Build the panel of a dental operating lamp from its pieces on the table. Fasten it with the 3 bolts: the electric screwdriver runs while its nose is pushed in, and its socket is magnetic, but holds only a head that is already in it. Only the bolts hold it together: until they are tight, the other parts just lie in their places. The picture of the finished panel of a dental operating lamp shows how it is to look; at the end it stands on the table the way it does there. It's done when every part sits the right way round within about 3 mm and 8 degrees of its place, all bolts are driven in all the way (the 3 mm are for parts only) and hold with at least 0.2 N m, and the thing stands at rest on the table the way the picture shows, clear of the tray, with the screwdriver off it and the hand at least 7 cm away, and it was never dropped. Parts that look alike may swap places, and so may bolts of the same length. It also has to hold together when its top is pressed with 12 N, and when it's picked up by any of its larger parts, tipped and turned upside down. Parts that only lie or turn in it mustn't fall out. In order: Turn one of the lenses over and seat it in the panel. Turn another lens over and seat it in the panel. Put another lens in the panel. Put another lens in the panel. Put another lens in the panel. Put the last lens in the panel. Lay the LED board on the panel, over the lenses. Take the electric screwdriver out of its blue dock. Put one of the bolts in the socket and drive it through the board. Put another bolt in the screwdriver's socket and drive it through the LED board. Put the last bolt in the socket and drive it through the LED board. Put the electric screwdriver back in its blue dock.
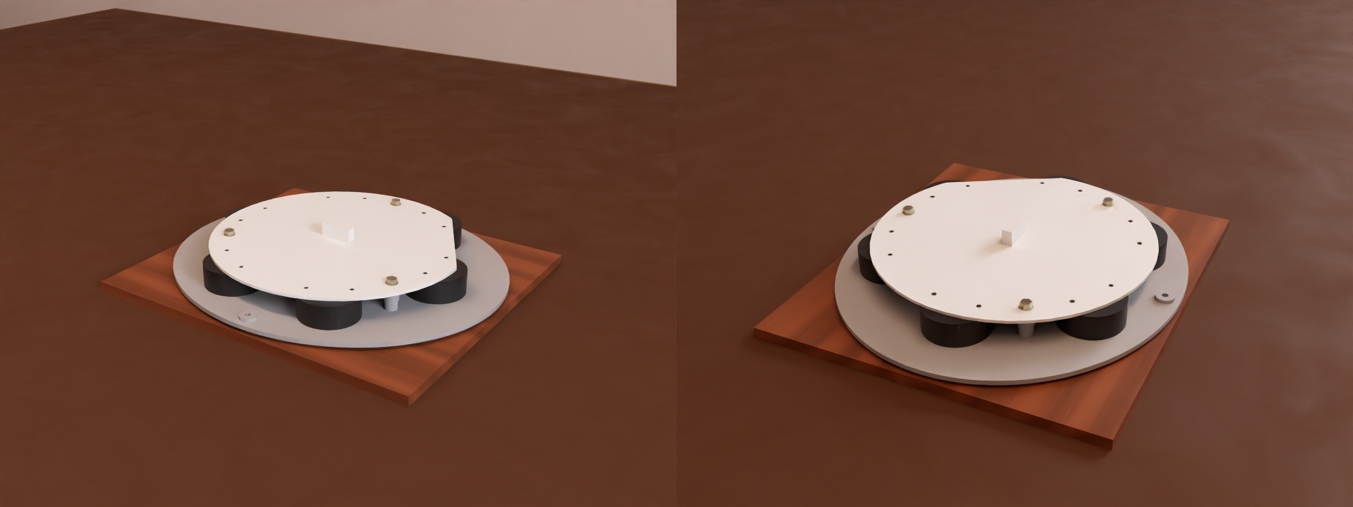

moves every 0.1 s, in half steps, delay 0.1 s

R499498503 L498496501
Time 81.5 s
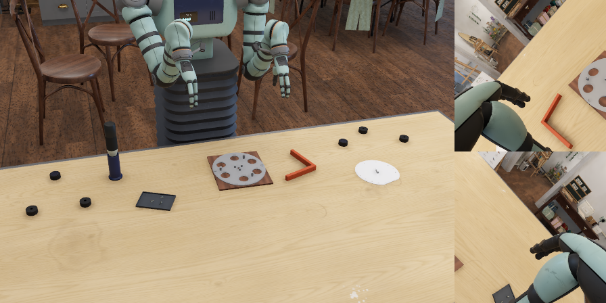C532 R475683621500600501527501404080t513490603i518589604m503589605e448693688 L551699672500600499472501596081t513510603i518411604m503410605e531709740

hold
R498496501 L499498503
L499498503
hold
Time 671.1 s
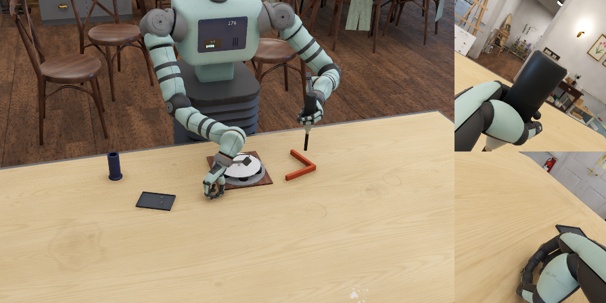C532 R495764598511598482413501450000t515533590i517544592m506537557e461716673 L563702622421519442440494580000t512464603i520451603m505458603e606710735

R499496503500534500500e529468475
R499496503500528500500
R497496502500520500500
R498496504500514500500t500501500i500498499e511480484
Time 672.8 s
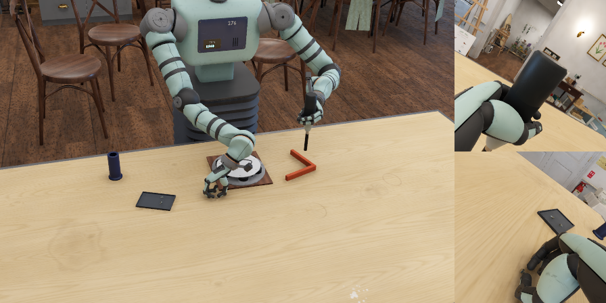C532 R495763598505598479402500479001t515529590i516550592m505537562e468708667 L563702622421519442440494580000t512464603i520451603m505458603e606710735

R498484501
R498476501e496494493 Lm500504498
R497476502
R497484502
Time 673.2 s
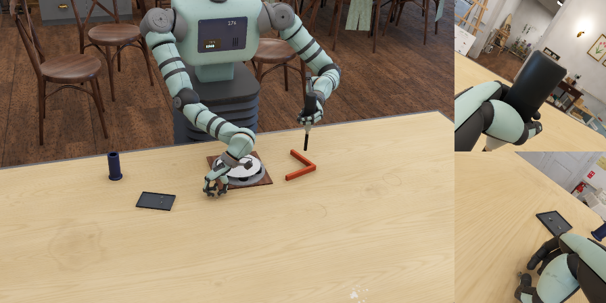C532 R495760598505598479402500479002t515529590i516551592m505537562e467708667 L563702622421519442440494580000t512464603i519451603m505458603e606710735

Lt500490496
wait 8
Li500502500
hold
hold
hold
hold
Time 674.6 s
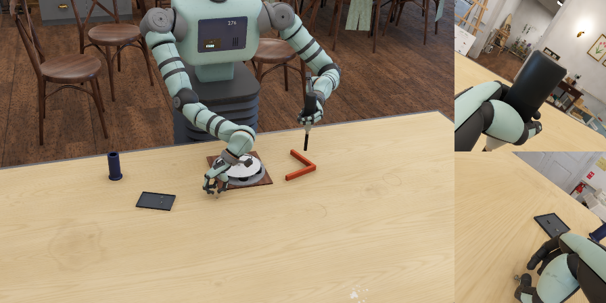C532 R495759598505598479402500479002t515529590i516551592m505537562e467708667 L563702622421519442440494580000t512463602i519450603m505458603e606710735

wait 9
Li499504499
R497490502
R497480502e496498493
R499466503 Li500503499
R499452503500496500500e494500494
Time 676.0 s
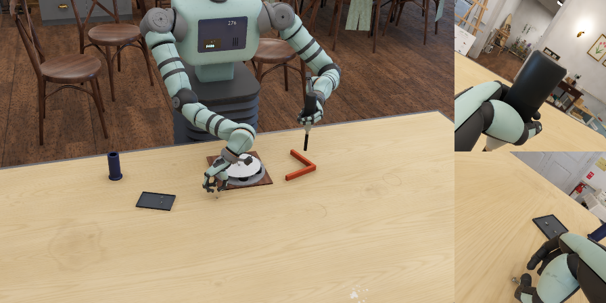C532 R495755598505598479402500479002t515529590i516551592m505537562e467709667 L563702622421519442440494580000t512463602i519451603m505458603e606710735

R499444503501488502500
R499440503501482502500
R499440503501474502500
R497442502501468502500
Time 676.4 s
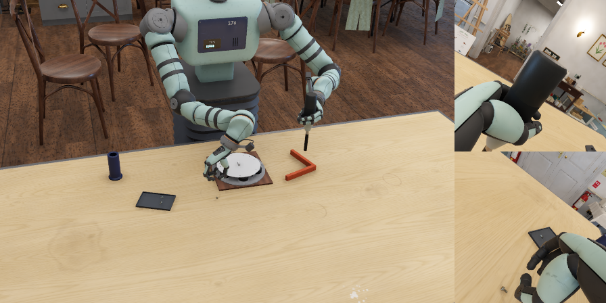C532 R495744598507598480405500469002t515529590i516551592m505537562e465710667 L563702622420519442440494580000t512463602i519451603m505458603e606710735

R495442503501466502500
R497442502502464503500
R497444502502464503500
R499444503501464502500e470494481
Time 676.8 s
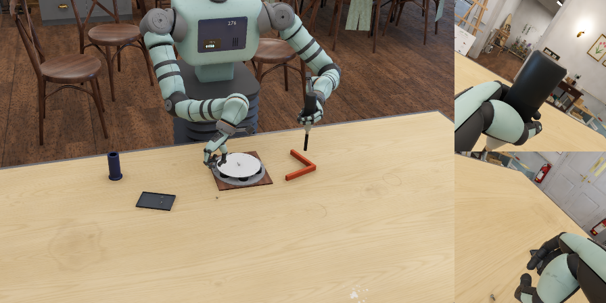C532 R495732598510598483417499445002t515529590i516551592m505537562e460712667 L563702622420519442440494580000t512463602i519451603m505458603e606710735

R499444503501464502500
R497444502502464503500
R496444500501464502500
R496444500501464502500e475484475
